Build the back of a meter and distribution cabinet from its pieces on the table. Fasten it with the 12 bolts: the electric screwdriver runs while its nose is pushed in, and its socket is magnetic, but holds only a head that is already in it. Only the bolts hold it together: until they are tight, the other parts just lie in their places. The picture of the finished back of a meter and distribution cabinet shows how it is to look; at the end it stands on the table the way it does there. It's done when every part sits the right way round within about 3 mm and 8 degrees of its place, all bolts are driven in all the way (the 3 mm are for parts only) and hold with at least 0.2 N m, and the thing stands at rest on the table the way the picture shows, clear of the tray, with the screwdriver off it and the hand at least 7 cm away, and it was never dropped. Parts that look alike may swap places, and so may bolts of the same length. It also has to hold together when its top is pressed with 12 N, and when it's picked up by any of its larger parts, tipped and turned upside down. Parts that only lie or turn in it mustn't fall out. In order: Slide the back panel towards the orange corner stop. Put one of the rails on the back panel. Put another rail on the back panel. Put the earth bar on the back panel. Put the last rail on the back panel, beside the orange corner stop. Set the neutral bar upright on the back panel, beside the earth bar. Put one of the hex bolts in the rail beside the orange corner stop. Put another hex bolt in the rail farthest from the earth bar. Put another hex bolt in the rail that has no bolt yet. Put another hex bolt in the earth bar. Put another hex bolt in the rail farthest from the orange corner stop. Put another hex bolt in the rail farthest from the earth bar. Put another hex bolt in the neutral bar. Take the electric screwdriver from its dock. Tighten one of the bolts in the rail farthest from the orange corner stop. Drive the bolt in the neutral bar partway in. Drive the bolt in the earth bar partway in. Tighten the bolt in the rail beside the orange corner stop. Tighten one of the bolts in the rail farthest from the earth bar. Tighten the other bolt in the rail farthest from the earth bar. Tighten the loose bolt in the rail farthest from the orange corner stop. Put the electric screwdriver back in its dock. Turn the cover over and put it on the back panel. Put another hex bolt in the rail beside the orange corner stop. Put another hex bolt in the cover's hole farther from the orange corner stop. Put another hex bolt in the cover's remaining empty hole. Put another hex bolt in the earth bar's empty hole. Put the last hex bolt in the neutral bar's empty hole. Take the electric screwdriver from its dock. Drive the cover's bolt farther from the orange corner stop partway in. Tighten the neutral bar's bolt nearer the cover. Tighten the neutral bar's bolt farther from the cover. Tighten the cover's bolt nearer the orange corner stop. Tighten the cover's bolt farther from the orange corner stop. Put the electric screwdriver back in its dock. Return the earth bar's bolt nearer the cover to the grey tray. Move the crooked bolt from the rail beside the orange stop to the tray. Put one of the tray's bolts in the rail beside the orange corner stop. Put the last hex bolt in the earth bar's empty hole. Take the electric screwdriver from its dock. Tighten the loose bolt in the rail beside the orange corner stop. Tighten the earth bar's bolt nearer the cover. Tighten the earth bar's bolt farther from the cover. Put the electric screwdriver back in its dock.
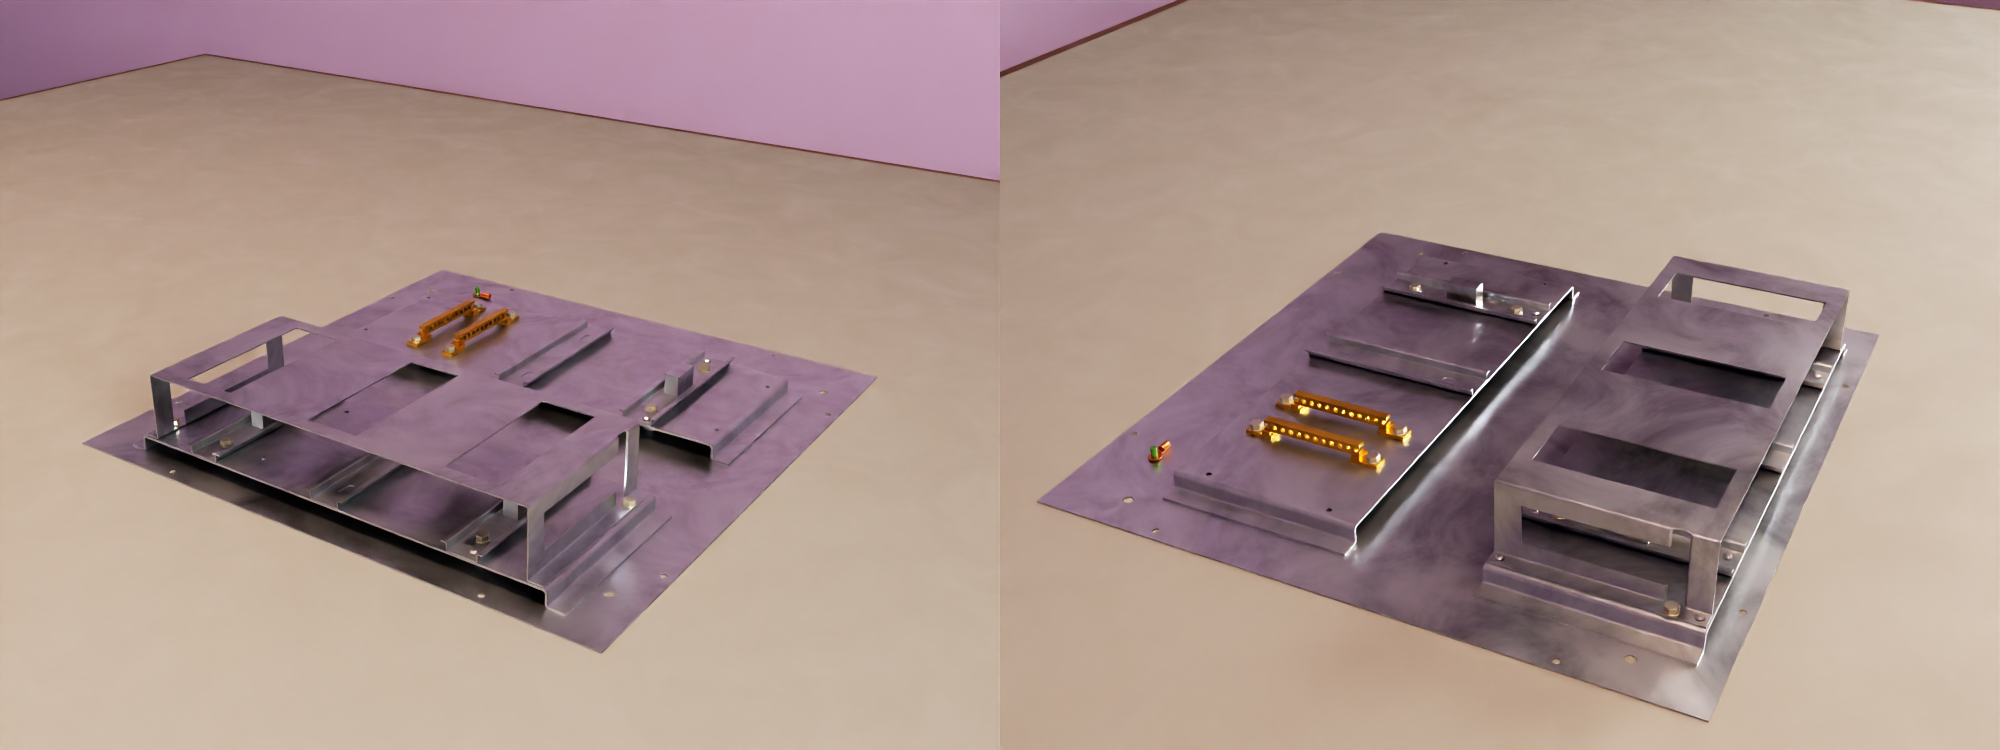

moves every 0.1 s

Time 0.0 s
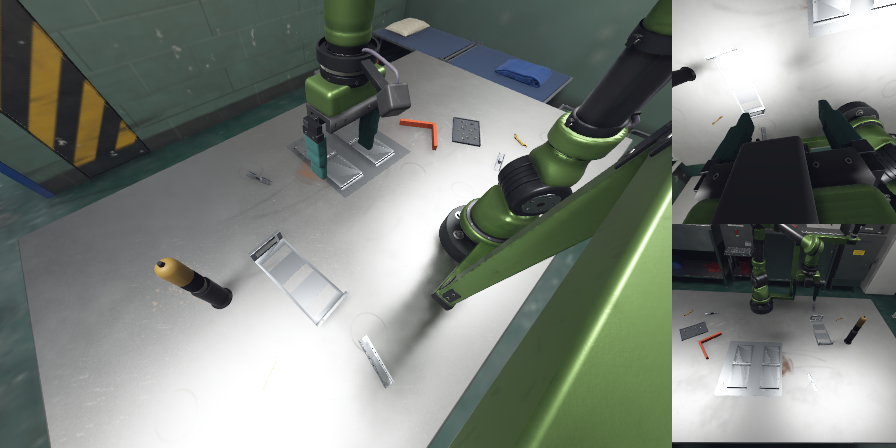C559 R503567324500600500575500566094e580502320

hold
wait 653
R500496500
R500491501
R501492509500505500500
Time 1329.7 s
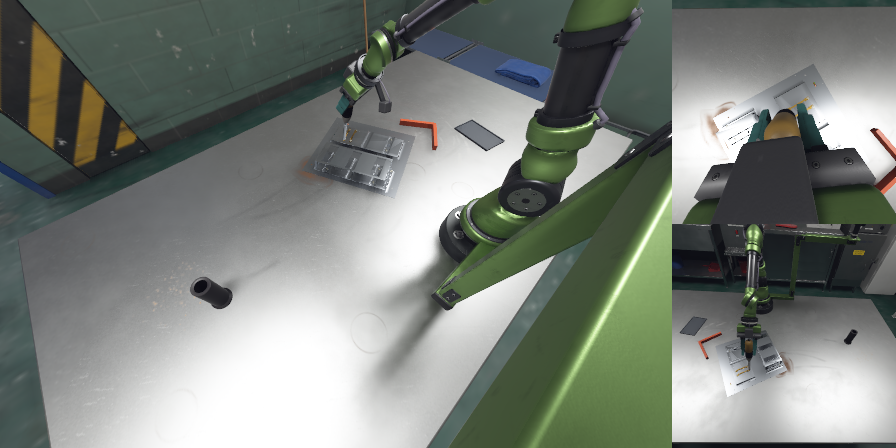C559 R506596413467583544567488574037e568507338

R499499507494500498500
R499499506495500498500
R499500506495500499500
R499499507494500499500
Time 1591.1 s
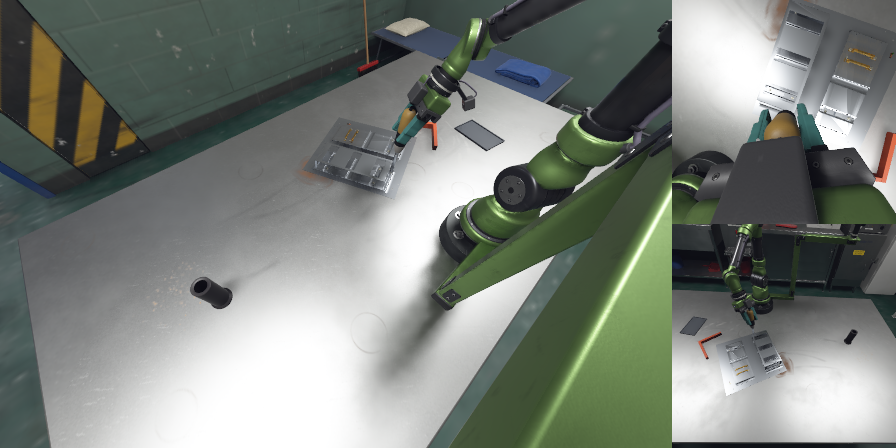C559 R541596377456590497489498599037e589501319

R501492500
R501492500
R501494500
R501497500
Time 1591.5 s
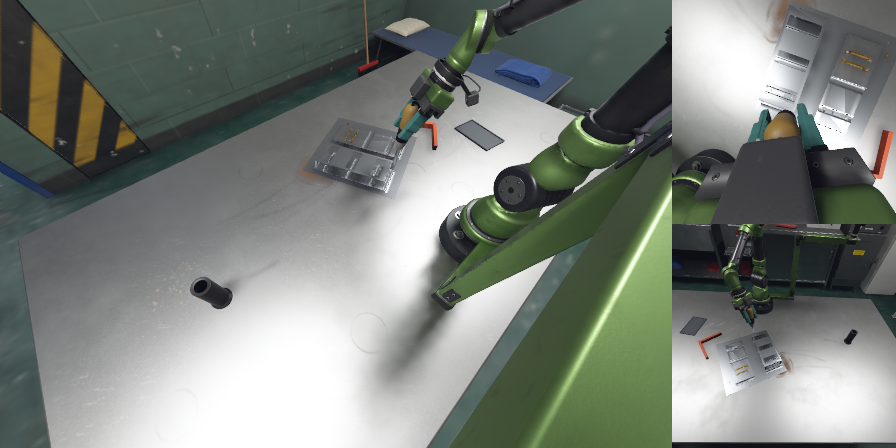C559 R541593377456590498489497599037e590501316

hold
hold
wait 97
R500496499500503499500
R499493498500506498500
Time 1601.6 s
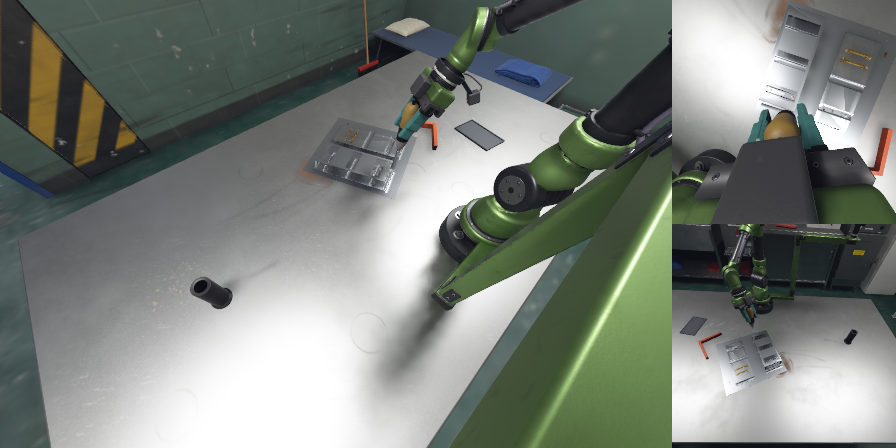C559 R541592377457590499492497600037e590501315

R497488496499510496500
R496483495498515494500
R494477493498522491500
R493472492498527490500e497504475
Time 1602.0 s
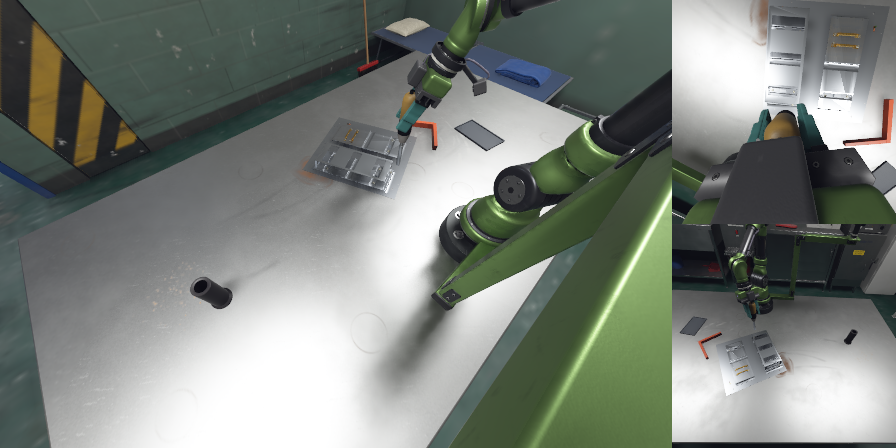C559 R539583374468594507519499598037e591502307

R492471493497530490500
R490473494496532491500
R488477495496533492500
R487481497496533494500
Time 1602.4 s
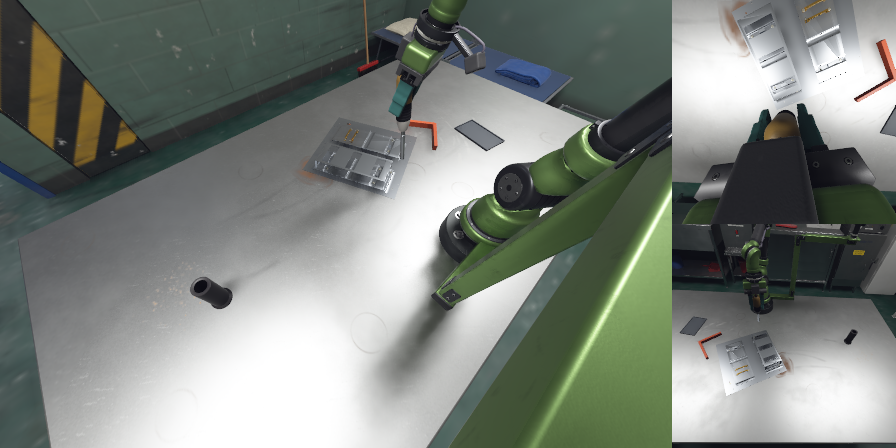C559 R534572372487598513563498578037e588503302

R484486500496534496500
R481489501496534497500
R479492503497534498500
R478495506499535500500
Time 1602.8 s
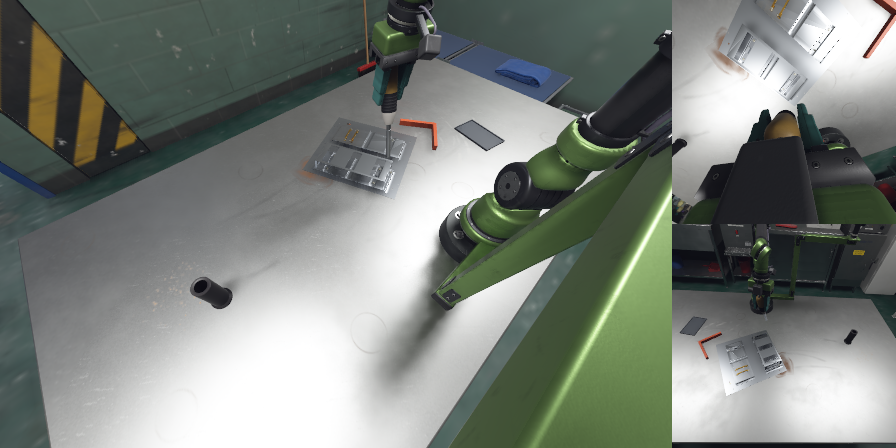C559 R526568373498599512593498536037e585501312

R476498508501535500500
R473501509502534500500
R471504510504534500500
R469507512505534500500
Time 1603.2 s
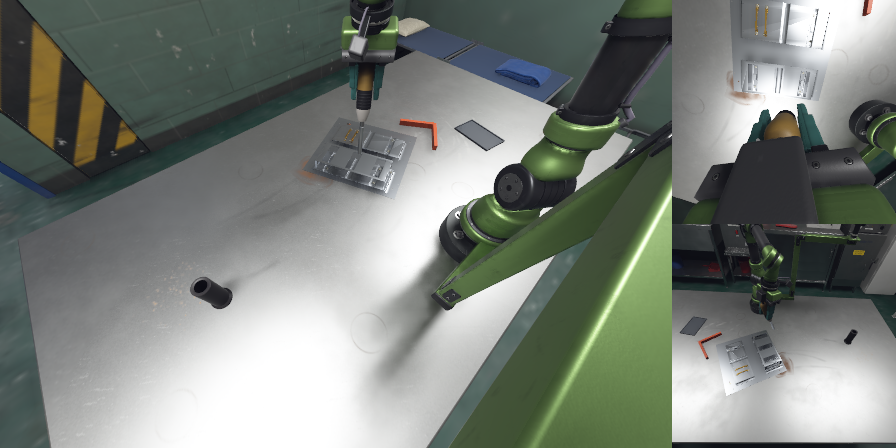C559 R515569376505599515599497491037e582503334

R466512515506534499500
R465516517507533497500e459525544
R463520516508532495500
R463523516509531494500
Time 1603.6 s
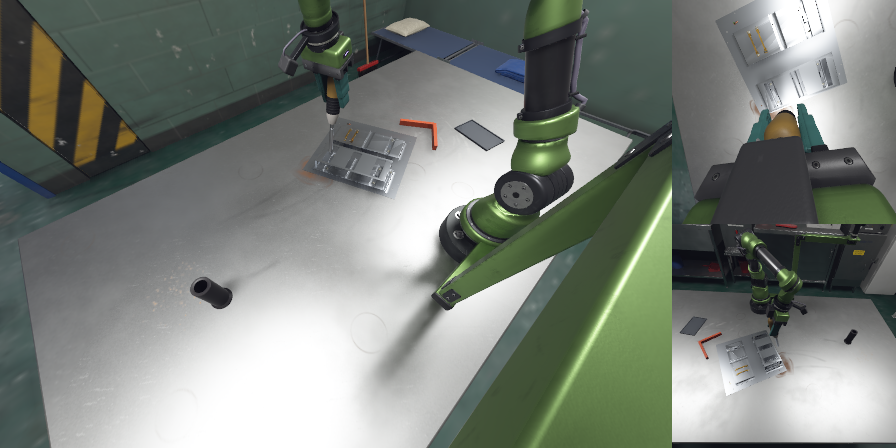C559 R498577384521596520578496438037e564514353

R464525516509528494500
R467524516508524494500
R475525512506518495500
R484525507504513497500
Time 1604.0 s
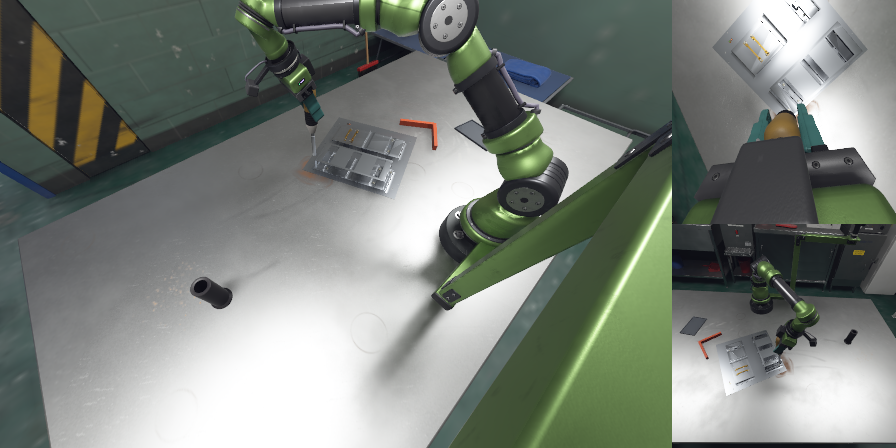C559 R485589390537591520553498415037e540532356

R493521504503507499500
R500514501501502500500
R502507500
hold
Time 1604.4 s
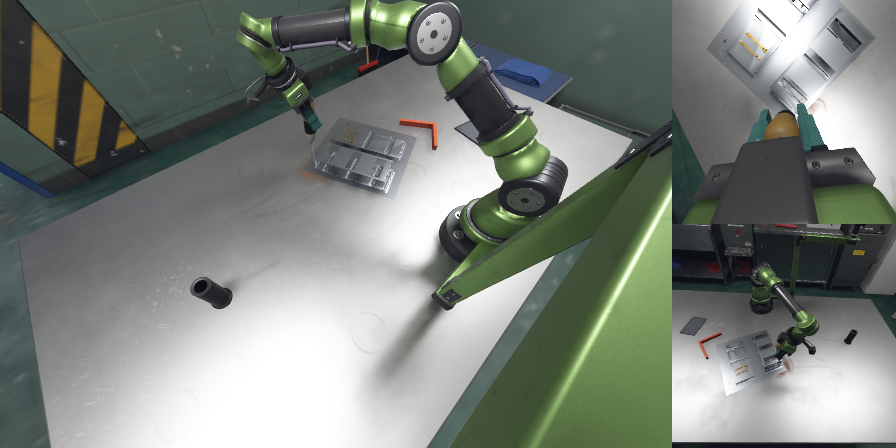C559 R484595390538590520549499413037e537536357

hold
hold
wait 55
R501499498
R503500495
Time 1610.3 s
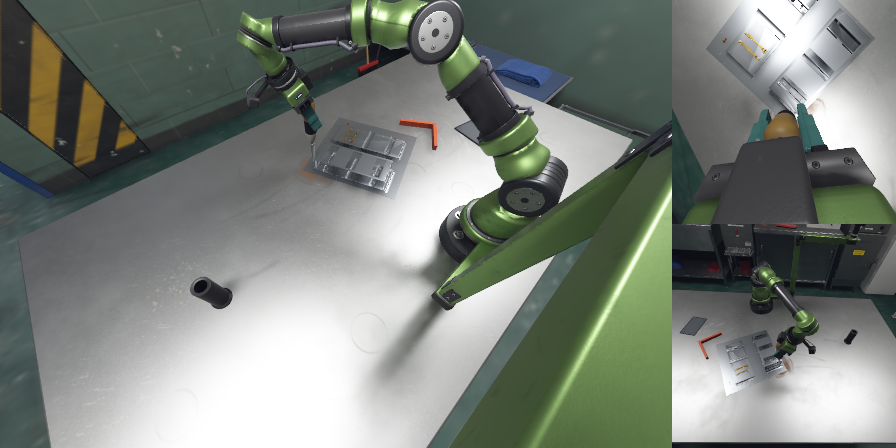C559 R485595389538590520550499413037e537536357

R504501493
R503503494
R502502497
hold
